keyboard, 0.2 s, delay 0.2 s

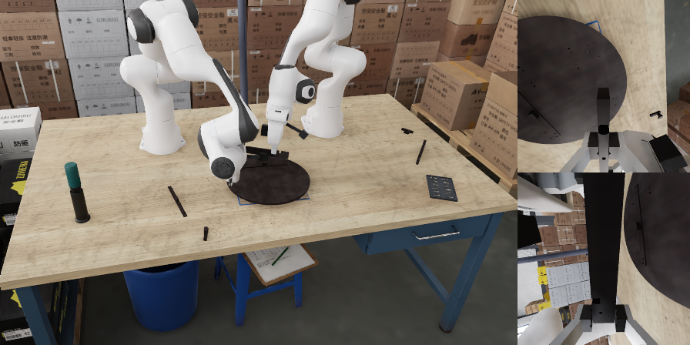R -37 802 1342, 13 33 94, -8 94 -32, 23. L 85 796 1338, -8 95 -31, -13 -32 -94, 10. Camera 961, 2 56 83, 100 -4 0

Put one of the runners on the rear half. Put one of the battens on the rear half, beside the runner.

R> z15 L> x10
